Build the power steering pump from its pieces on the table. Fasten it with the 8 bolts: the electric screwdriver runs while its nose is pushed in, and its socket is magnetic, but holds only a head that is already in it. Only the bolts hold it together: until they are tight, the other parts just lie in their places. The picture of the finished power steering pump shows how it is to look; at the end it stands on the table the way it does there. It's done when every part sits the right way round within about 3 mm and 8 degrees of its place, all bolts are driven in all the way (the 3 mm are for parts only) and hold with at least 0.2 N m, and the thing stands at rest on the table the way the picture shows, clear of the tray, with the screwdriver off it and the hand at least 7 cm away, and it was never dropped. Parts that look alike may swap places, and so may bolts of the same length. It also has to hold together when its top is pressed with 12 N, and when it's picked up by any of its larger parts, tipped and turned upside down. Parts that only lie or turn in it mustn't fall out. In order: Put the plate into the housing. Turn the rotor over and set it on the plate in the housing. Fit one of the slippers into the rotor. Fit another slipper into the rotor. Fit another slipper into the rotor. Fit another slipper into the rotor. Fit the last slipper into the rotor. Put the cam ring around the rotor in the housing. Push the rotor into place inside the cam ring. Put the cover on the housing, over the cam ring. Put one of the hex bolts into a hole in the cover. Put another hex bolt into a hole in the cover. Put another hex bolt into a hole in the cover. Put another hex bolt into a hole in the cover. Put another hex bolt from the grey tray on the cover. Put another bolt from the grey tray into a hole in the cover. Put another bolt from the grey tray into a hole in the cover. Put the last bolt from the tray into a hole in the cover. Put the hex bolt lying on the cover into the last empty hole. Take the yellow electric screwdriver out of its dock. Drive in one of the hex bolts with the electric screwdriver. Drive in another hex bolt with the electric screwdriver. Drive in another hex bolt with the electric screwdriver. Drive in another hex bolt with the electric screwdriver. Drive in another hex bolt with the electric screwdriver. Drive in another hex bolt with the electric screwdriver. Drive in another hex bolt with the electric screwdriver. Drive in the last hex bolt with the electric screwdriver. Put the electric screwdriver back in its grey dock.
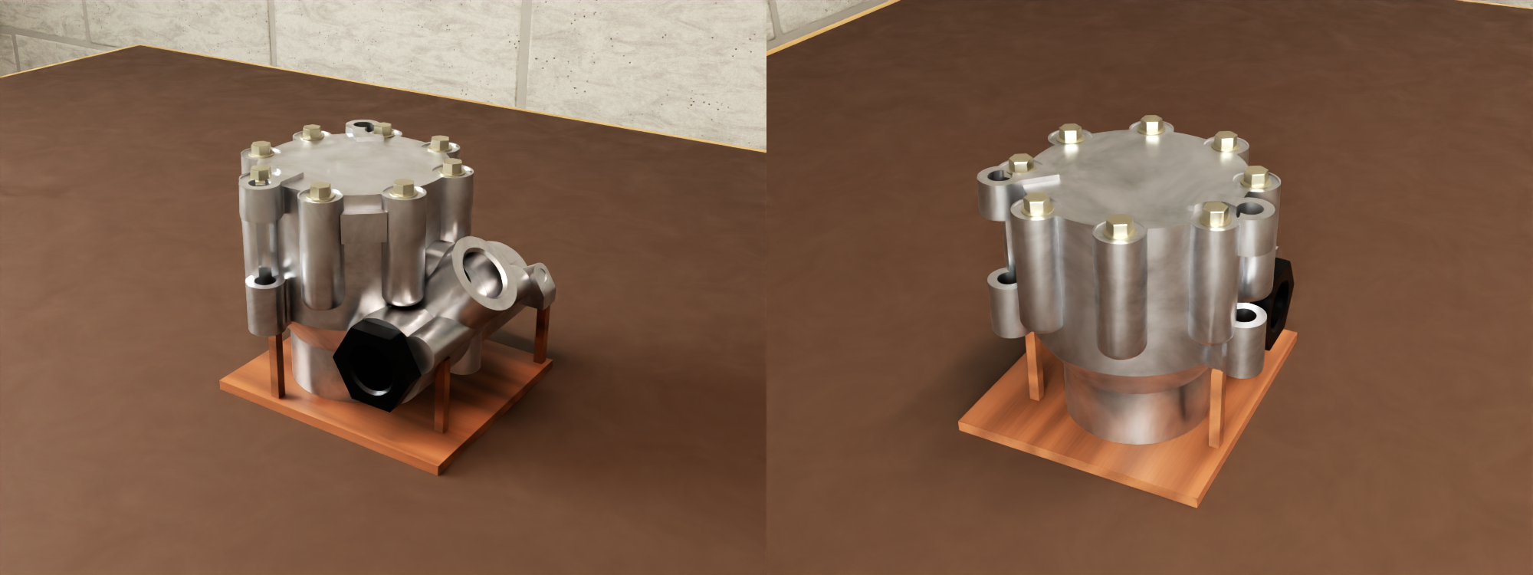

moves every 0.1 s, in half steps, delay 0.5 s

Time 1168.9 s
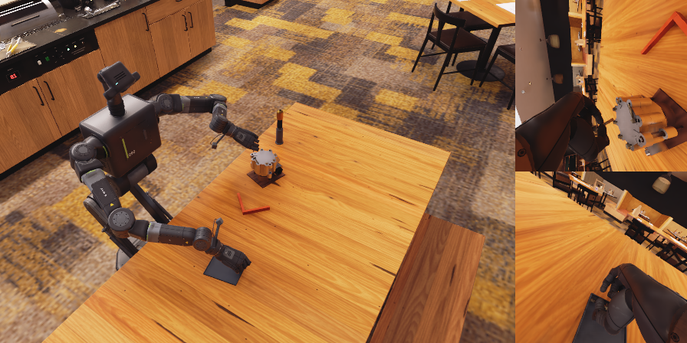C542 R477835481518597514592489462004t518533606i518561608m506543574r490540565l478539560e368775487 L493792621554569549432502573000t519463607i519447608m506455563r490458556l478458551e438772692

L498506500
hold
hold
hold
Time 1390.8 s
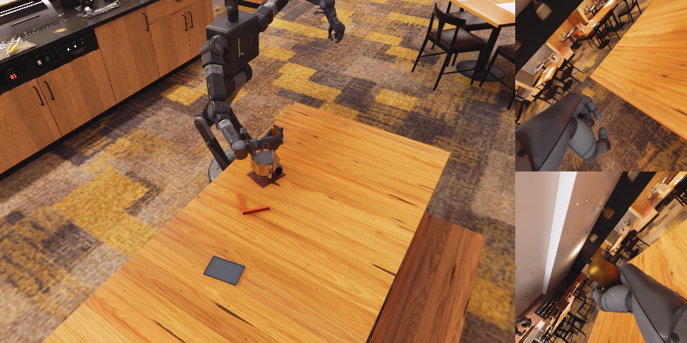C542 R522770626554492584583492445000t535564602i520537568m506537568r491533562l479531559e445771668 L607743803500600501441500580007t518469606i518437608m506456574r490460566l479461560e546694884

hold
R500510502
Rm499509489
hold
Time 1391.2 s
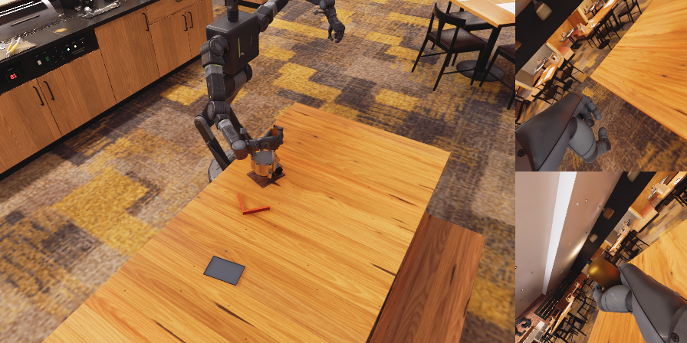C542 R522770625555492583583492445000t535564602i520537568m506537568r491533562l479531560e445771668 L607743803500600501441500580007t518469606i518437608m506456574r490460566l479461560e546694884

Rl499510489
Rr498510491
R500508500
hold
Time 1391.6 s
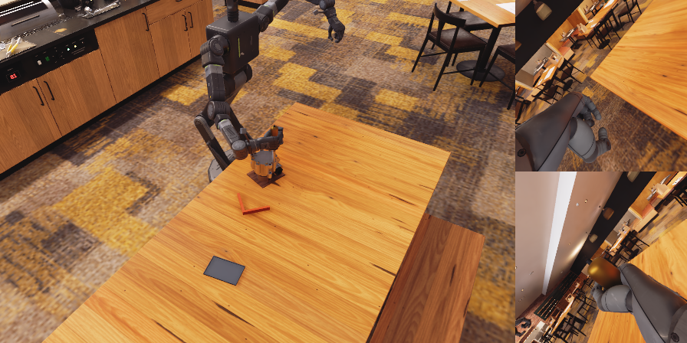C542 R522770625555492583583492444000t535564602i520537568m505537568r491533563l479531560e445771668 L607743803500600501441500580007t518469606i518437608m506456574r490460566l479461560e546694884

hold
Re541510516
Ri501508491
R502508500l499509488
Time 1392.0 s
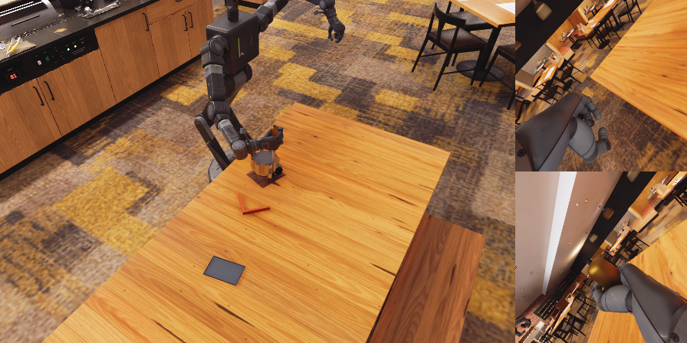C542 R522770625555492583583492444000t535564602i520537568m505537568r490533563l479532560e445771668 L607743803500600501441500580007t518469606i518437608m506456574r490460566l479461560e546694884

R500500502500498500500m500508489
R500494500r499510491
R498490500
R498488498
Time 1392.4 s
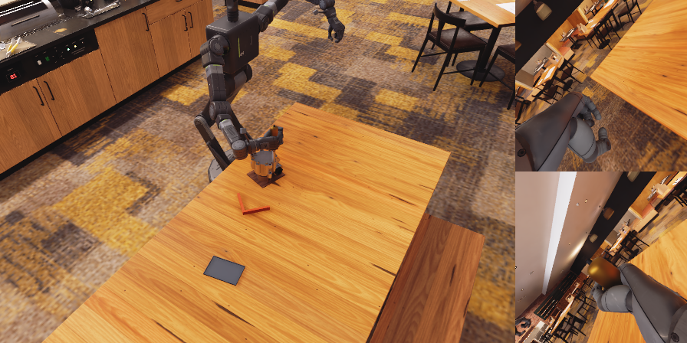C542 R522770625555492583583492444000t535564602i520537568m505537568r490533563l479532560e449772670 L607743803500600501441500580007t518469606i518437608m506456574r490460566l479461560e546694884

R498480500
R498474502
R498472504i501507490
R492478502
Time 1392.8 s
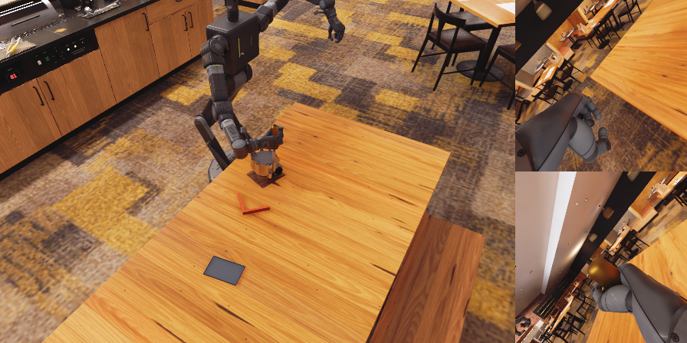C542 R523769626555493583583493445000t535564602i520537568m505537568r491533563l479532560e449773670 L607743803500600501441500580007t518469606i518437608m506456574r490460566l479461560e546694884

R472484495
R448492490
R429496487
R423498486m500508488
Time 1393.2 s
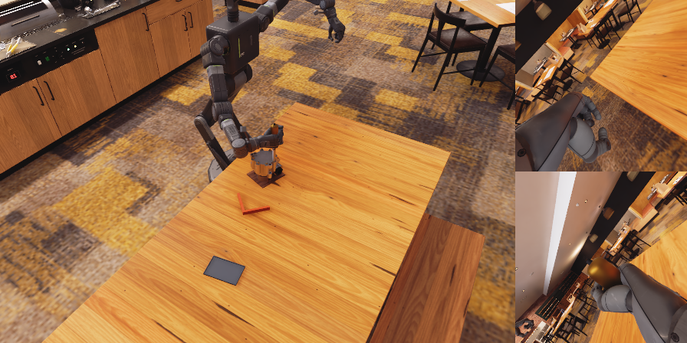C542 R522766625555491583583492445000t535564602i520537568m505537568r491533563l478532560e449773671 L607743803500600501441499580007t518469606i518437608m506456574r490460566l479461560e546694884

R431496487
R446500490
R468508495
R486516497m500509489
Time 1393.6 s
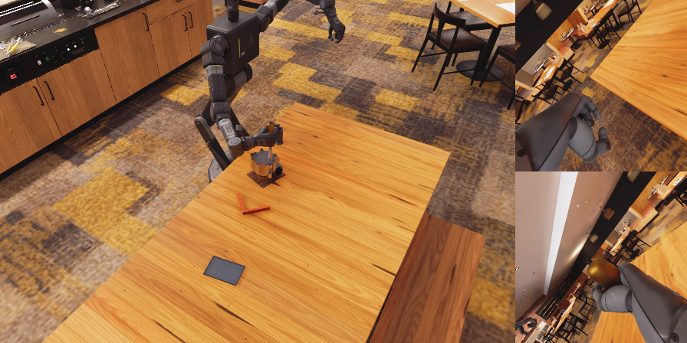C542 R514764624555491583583492445000t535564602i520537568m505537568r491533563l478532560e444773670 L607743803500600501441499580007t518469606i518437608m506456574r490460566l479461560e546694884

R498514500
R502506502
R502508502m500509490
R500510502i500508490
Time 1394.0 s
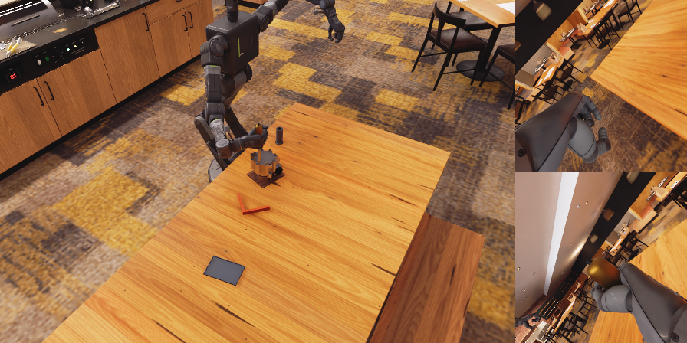C542 R503765621555491583583492445000t535564602i520537568m506536567r491533563l479532560e438773669 L607743803500600501441500580007t518469606i518437608m506456574r490460566l479461560e546694884

R500510500502500500500l499509487
R500510500
R502512498504500498500
R500512500
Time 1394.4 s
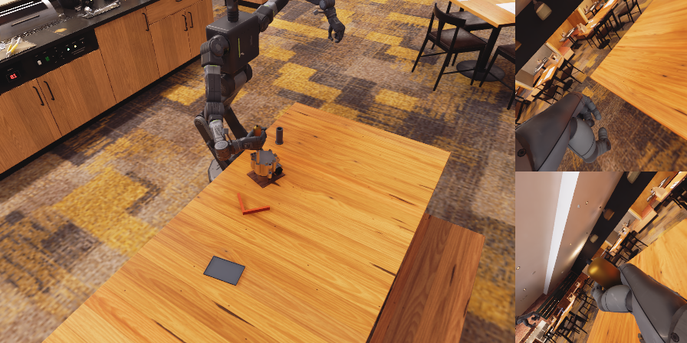C542 R503767621555492583583492445000t535564602i520537568m506536567r491533563l479532560e439772669 L607743803500600501441500580007t518469606i518437608m506456574r490460566l479461560e546694884

R500512500
R500514500m499509490
Rr499510490
R500508500
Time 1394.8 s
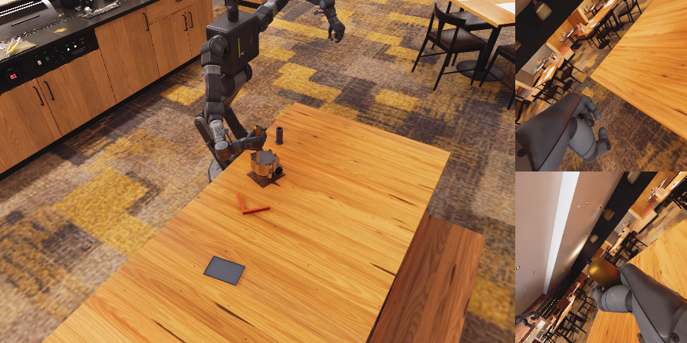C542 R503767621555492583583491445000t535564602i520537568m506536567r491533563l479532560e439772669 L607743803500600501441500580007t518469606i518437608m506456574r490460566l479461560e546694884

hold
hold
hold
hold
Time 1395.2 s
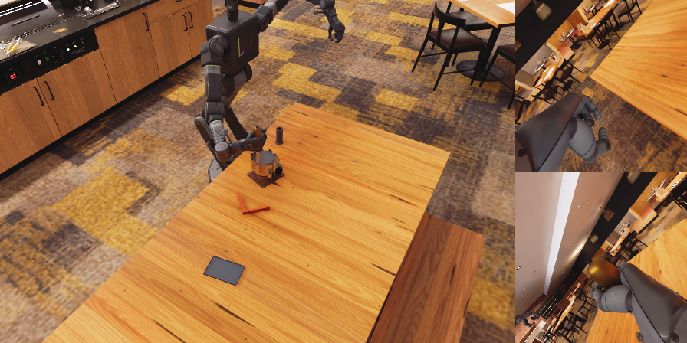C542 R503768621555492583583491445000t535564602i520537568m505537568r491533563l479532560e439772669 L607743803500600501441500580007t518469606i518437608m506456574r490460566l479461560e546694884

hold
hold
hold
R500506500
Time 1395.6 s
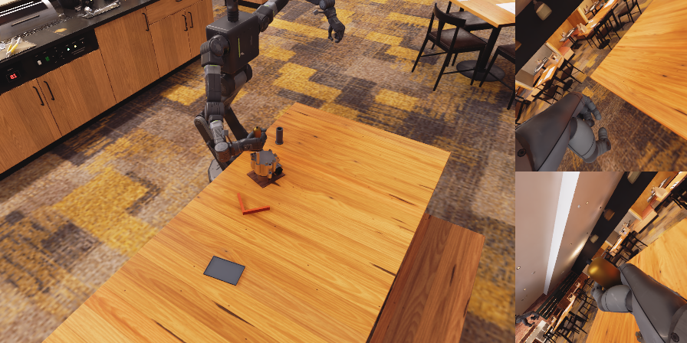C542 R503769621555492583583491445000t535564602i520537568m505537568r491533563l479532560e439772669 L607743803500600501441500580007t518469606i518437608m506456574r490460566l479461560e546694884

R500508500r499510491
hold
hold
hold
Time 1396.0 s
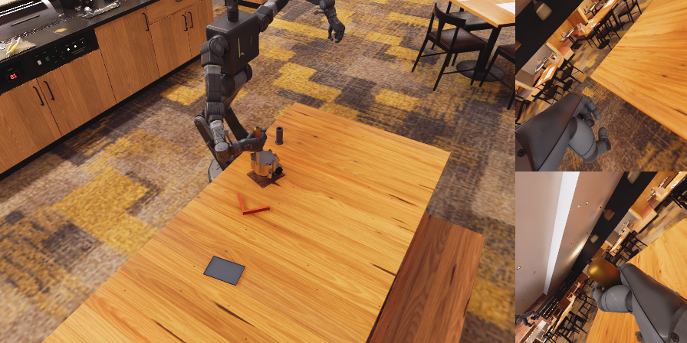C542 R503769621555492583583491445000t535564602i520537568m505537568r491533563l479532560e439772669 L607743803500600501441500580007t518469606i518437608m506456574r490460566l479461560e546694884

Ri501508491
R500508500m500509489
hold
hold
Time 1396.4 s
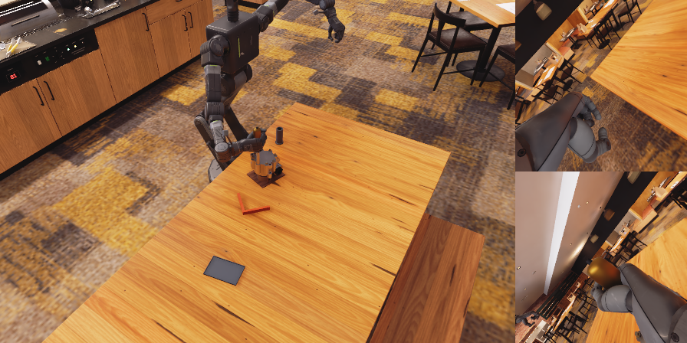C542 R503769621555492583583491445000t535564602i520537568m505537568r491533563l479532560e439772669 L607743803500600501441500580007t518469606i518437608m506456574r490460566l479461560e546694884

hold
R500506500i501507490
R500508500
hold
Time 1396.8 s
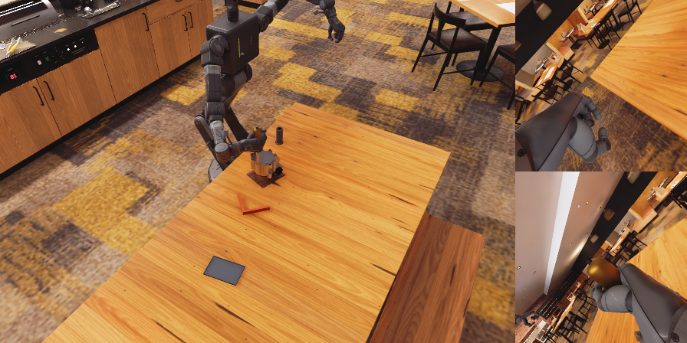C542 R503769621555492583583491445000t535564602i520538568m505537568r491533563l479532560e439772669 L607743803500600501441500580007t518469606i518437608m506456574r490460566l479461560e546694884

hold
hold
hold
R500508500504500500500r498511492l498509488
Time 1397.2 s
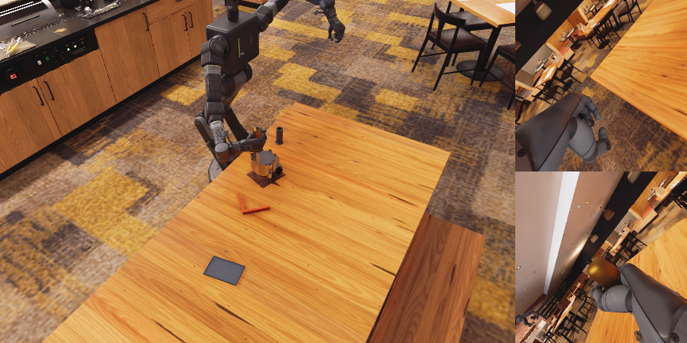C542 R503770621555492583583491445000t535564602i520537568m505537568r491533563l479532560e439772669 L607743803500600501441500580007t518469606i518437608m506456574r490460566l479461560e546694884

hold
hold
Rl499509489
hold
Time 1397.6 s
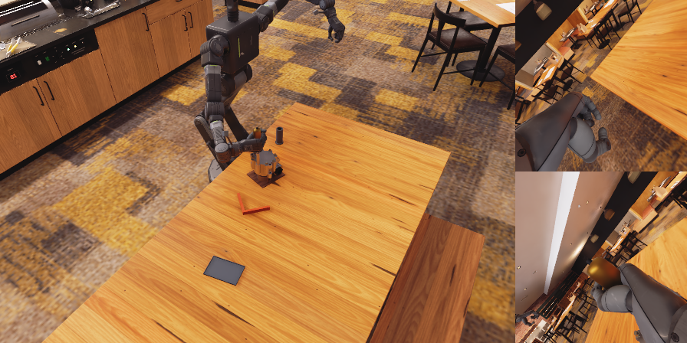C542 R503770621554492584583491445000t535564602i520537568m506537568r491533562l479531559e439772668 L607743803500600501441500580007t518469606i518437608m506456574r490460566l479461560e546694884

hold
R500508500l499509488
hold
hold
hold
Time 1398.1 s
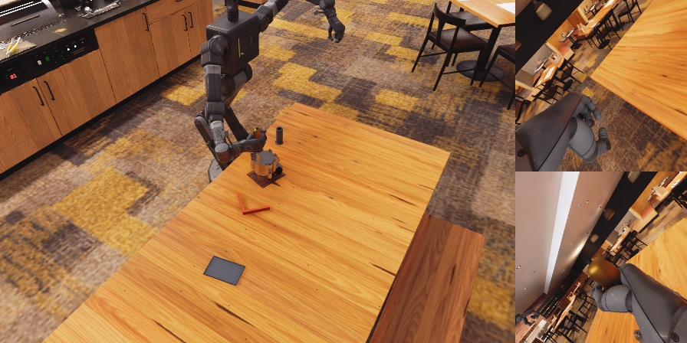C542 R503770621554492584583491445000t535564602i520537568m506537568r491533563l478532560e439772668 L607743803500600501441500580007t518469606i518437608m506456574r490460566l479461560e546694884

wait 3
Ri500508490r499510491
Re526506507
hold
R502502500502500500500
R500496502500500502500
R498490500
R498488500
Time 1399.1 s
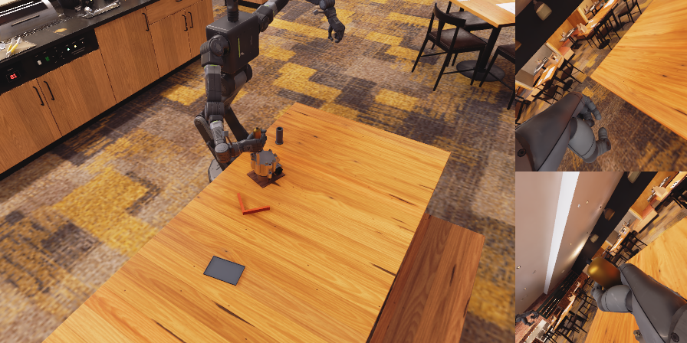C542 R503770621554492584583491445000t535564602i520537568m506537568r491533563l479532560e440772669 L607743803500600501441500580007t518469606i518437608m506456574r490460566l479461560e546694884

R498480500
R498474502
R498472502i501507490
R500476504
